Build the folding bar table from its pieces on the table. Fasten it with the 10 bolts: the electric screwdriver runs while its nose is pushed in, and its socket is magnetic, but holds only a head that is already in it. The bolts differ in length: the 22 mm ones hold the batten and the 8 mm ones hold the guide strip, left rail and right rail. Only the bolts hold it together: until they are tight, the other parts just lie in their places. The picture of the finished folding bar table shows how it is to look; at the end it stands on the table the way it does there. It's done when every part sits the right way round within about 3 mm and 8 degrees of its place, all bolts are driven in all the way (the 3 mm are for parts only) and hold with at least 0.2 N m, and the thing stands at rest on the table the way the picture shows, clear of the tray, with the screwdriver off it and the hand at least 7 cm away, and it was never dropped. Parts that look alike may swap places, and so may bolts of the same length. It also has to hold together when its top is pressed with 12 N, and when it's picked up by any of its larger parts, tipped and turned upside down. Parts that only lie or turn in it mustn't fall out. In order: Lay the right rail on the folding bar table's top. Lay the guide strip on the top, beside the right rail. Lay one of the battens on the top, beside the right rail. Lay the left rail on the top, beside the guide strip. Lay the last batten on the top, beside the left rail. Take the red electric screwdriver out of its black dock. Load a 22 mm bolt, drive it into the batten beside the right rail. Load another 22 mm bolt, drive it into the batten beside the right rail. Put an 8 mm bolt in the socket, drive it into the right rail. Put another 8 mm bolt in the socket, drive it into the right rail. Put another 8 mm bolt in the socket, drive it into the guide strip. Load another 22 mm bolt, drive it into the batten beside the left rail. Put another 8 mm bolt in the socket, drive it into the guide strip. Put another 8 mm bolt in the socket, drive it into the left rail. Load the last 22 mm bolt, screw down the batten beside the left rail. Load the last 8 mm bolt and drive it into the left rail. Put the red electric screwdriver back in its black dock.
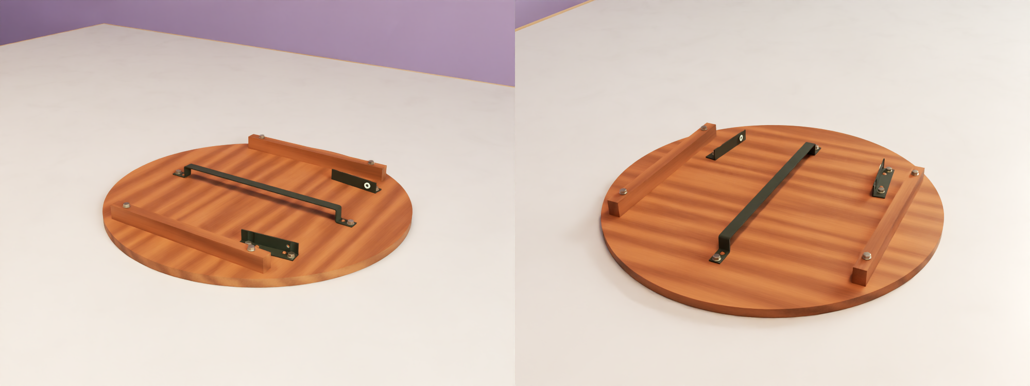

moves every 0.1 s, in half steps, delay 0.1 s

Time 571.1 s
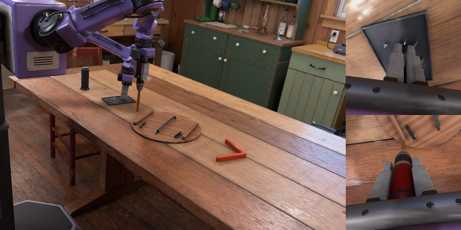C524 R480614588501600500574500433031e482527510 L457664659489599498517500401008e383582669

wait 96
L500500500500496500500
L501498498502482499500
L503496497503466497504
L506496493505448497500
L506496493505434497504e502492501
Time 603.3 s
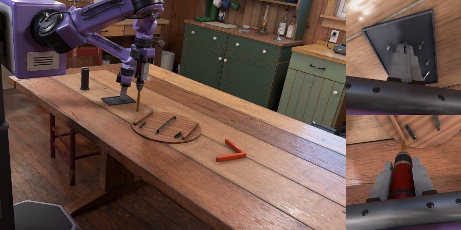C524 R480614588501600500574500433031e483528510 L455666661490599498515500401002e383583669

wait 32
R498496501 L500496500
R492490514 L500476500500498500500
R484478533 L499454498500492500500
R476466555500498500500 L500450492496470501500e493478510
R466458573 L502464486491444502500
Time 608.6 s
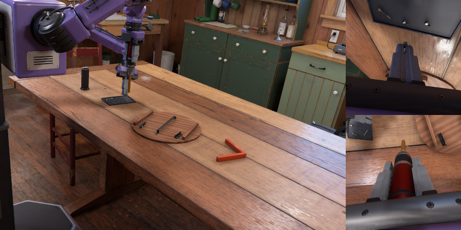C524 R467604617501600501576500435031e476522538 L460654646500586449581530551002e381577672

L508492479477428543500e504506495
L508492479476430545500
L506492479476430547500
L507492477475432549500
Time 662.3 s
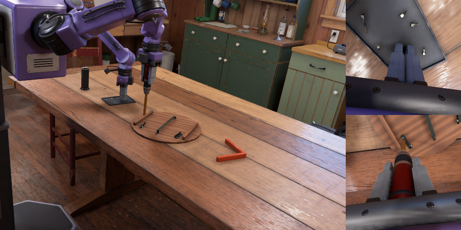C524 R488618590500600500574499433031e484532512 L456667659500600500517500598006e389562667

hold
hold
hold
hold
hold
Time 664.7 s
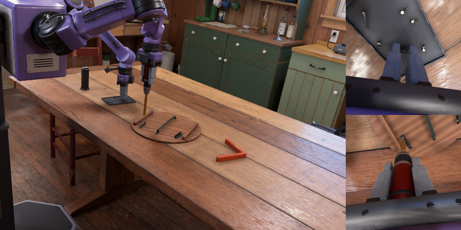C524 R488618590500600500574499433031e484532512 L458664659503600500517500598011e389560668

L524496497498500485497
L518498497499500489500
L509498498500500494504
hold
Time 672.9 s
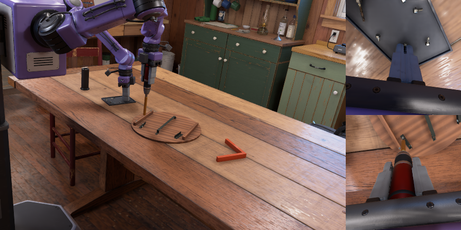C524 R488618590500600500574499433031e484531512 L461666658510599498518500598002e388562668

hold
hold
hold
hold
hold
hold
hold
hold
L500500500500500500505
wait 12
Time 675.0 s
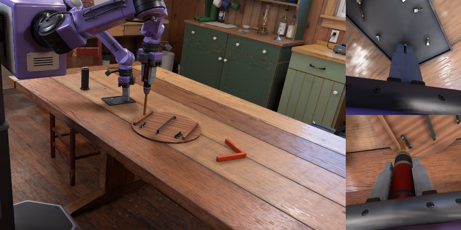C524 R488618590500600500574499433031e484531512 L461666658510599498518500598002e388562668

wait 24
R494492507500502500500 L500488500
R484482520500506500500 L498466499498498499500
R469468541500512500500 L500450494491488502500
R453454561500518500500 L501454484478472504500
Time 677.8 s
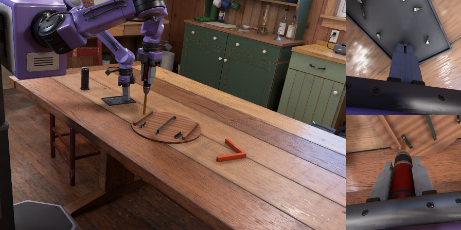C524 R487616592500600500573500431031e483529515 L461663658510599498518501598002e387559669

R442448579500522500500 L503466474465456506500
R434448589502524499500 L506478466458446509500
R434456589502524501500 L506484464455442510500e486526511
R437464582502524501500e467476576 L507486462454442514500
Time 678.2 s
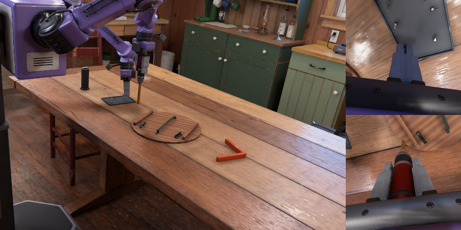C524 R477608605500600500563499423031e478522528 L462658654509598481492520598002e385560671

R447474568500520500500 L507486462456444516500e489532509
R457480554500516500500 L507484462455446518500
R471492535500512500500 L506490464454446522500
R486494521 L508488465455446524500
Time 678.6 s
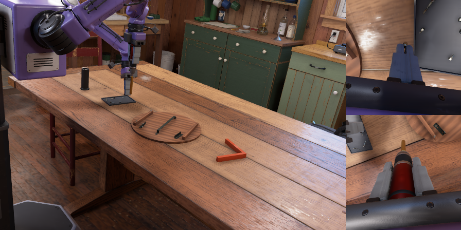C524 R468604616500600499554499416031e473520538 L463656648510591459458541581002e384566672

L506488464454448528500
L507488462456452531500
L505490462454454535500
L504490464454456537500
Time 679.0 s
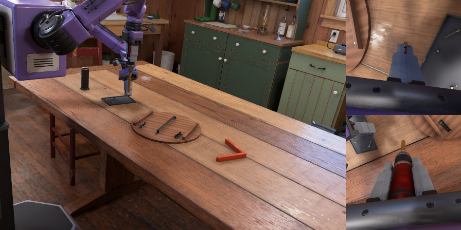C524 R467604618500600500552500415031e473520539 L464654642511579440430549551002e385571671

L504492466455458539500
L504492466455460541500
L506492466454462545500
L505494468453464547500
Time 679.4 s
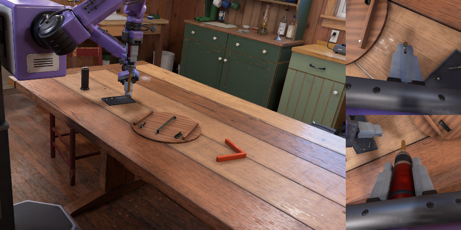C524 R467604618500600500552500415031e473520539 L465652635511563423410539519002e386577668

L505494468455468547500
L505494470457470548500
L504490466460476543500e505544474
L507484456470482533500
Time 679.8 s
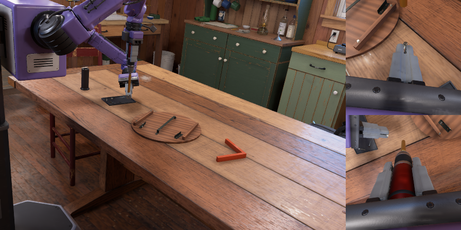C524 R467604618500600500552500415031e473520539 L466651630512544411401513493002e388585664

L506480450479488521500
L506478452
L505482462
L502488478
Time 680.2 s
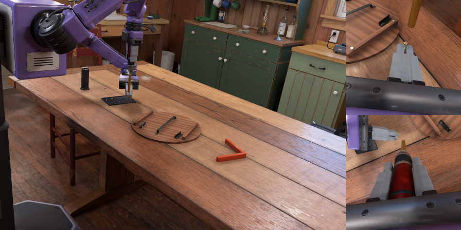C524 R467604618500600500552500415031e473520540 L467648622514535407401500485002e388585664

L501494490500500500500
hold
hold
hold
hold
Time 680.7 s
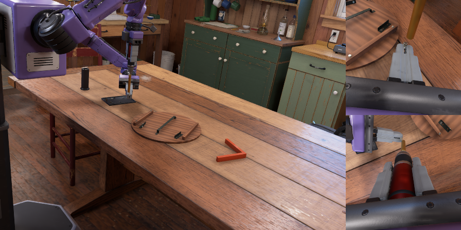C524 R467604618500600500552500415031e473520540 L467647620514535407401499485002e388584664

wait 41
L497500497
L496498493
L495496490
L495494488
L494494492
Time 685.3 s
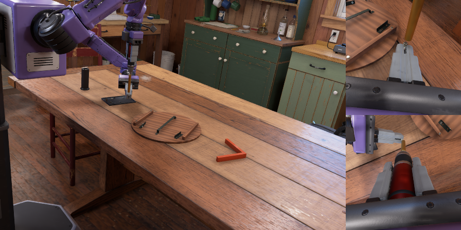C524 R467604618500600500552500415031e473520540 L467647619514535407401500485002e387584665

L497492497
L498494499
L500494500
L501496498
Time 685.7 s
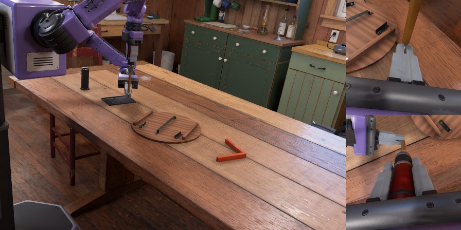C524 R467604618500600500552500415031e473520540 L466646618514535407401499485002e387583666

L501496498
L501496498
hold
R498498499500496500500
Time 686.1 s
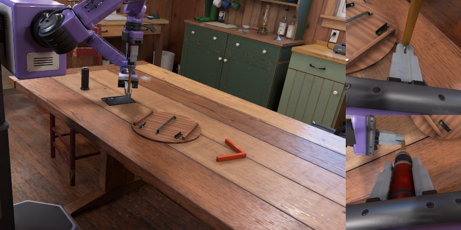C524 R467604618500600500552500415031e473520540 L466645618514535407401499485002e387582666

R499498498500492500500
R501498498502490501500 L500498500
R501498498500490500500 L500496500
R501498498500494500500
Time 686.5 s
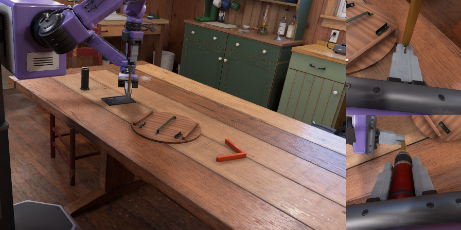C524 R467604618500600500556500417031e474520539 L466645618514535407401500485002e387582666

hold
R500498500 L498500499
hold
hold
hold
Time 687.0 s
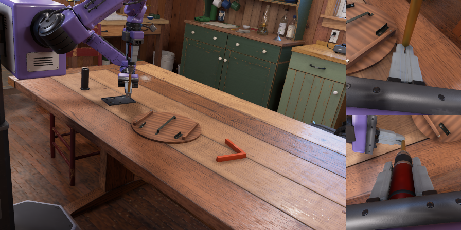C524 R467604618500600500557500418031e474520539 L466645618514535407401499485002e387582666

hold
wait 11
L500500500500500500514
L500500500500500500508
hold
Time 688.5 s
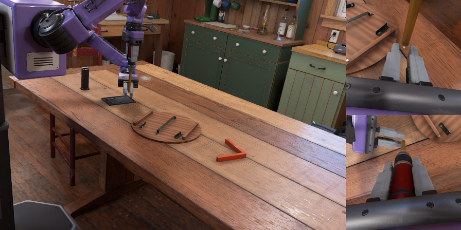C524 R467604618500600500557500418031e474520539 L466645618514535407401499485011e387582666

hold
hold
hold
hold
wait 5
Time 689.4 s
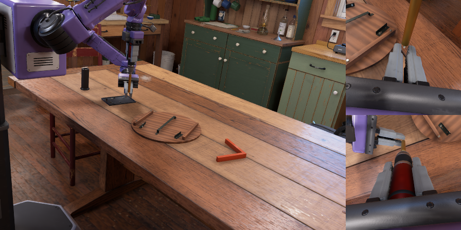C524 R467604618500600500557500418031e474520539 L466645618514535407401499485010e387582666

L498500499
hold
hold
hold
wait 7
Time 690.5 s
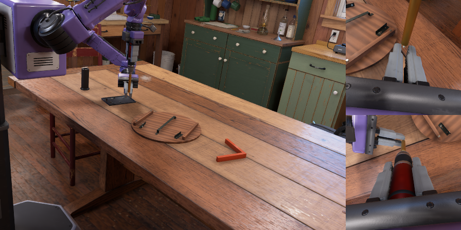C524 R467604618500600500557500418031e474520539 L466645618514535407401499485010e387582666

hold
hold
hold
hold
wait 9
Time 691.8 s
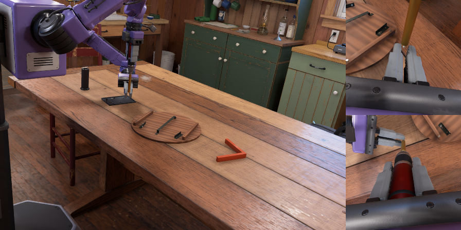C524 R467604618500600500557500418031e474520539 L466645618514535407401499485010e387582666

hold
hold
hold
hold
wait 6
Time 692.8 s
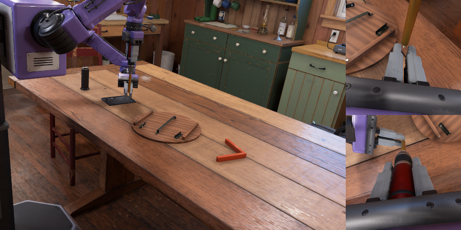C524 R467604618500600500557500418031e474520539 L466645618514535407401499485010e387582666

hold
hold
hold
hold
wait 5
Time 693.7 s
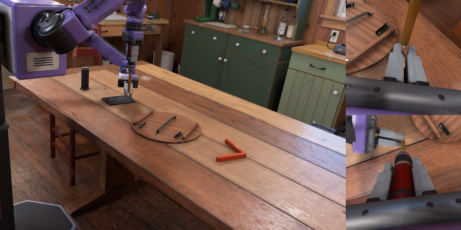C524 R467604618500600500557500418031e474520539 L466645618514535407401499485010e387582666

hold
hold
hold
hold
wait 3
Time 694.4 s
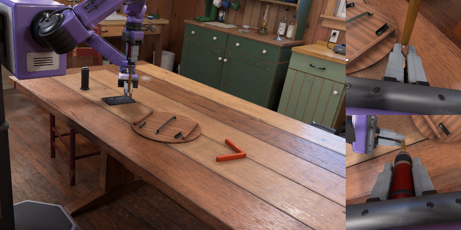C524 R467604618500600500557500418031e474520539 L466645618514535407401499485010e387582666

hold
hold
hold
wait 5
L500500508
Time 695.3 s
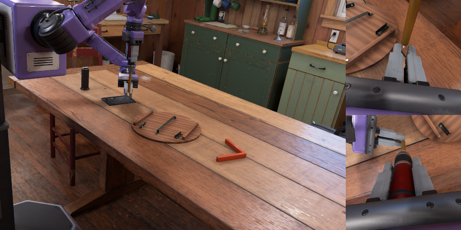C524 R467604618500600500557500418031e474520539 L466645618514535407401499485010e387582666

L496506528
L493510546502504492500
L490512555512512474500
R502498492500498500500 L489508551520524454500
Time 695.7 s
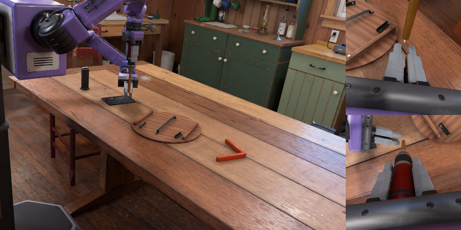C524 R467604618500600500557500418031e474520539 L466646623514535407401502486010e387583666

R513502470500496500500 L488504540526532439500
R527506443500490500500 L491502531530536434500
R540510414500486500500 L491502522531538430500
R549516396500482500500e534520397 L492502521531542430500e485488516
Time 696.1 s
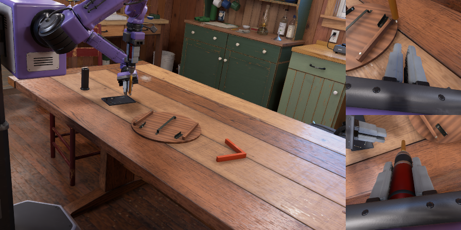C524 R470605612500600500560500420031e476521531 L464647631511545411407537507010e385581668

R553526388500482500500 L492502521530544432500
R553536388498480501500 L491500522530546434500
R553548388498480501500 L493500525529548436500
R547556397498482501500 L493500525529552436500
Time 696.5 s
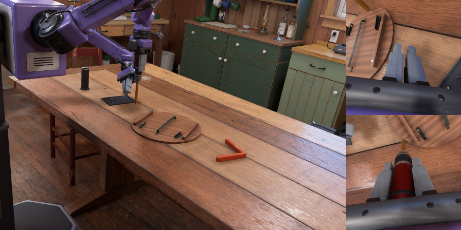C524 R479609594500600501568500427031e482526512 L463647634509556418434566537010e382579671

R536564419500486500500 L491502522529554438500
R524562447 L491502522528556439500
R510556472 L491502524526558441500
R503540490 L492502527525560443500e490498507
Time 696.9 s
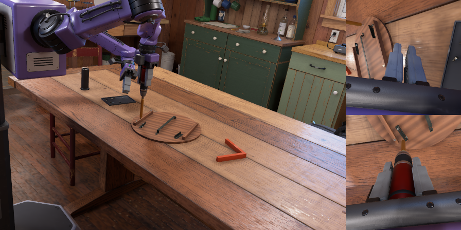C524 R486620581500600501574500433031e484533503 L462648638507566425478574564010e381577672

R499524498 L490504526526562445500
L491502524526562447500
L491502524526564447500
L491502524525568449500
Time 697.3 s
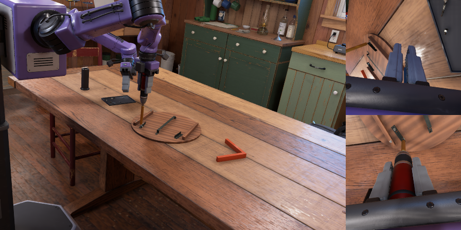C524 R486625580500600500574500433031e484534503 L460648643504575434526563573010e379576674

L491504524524570453500
L492506527524570455500e493504502
L492506527523572457500
L492506527522572459500
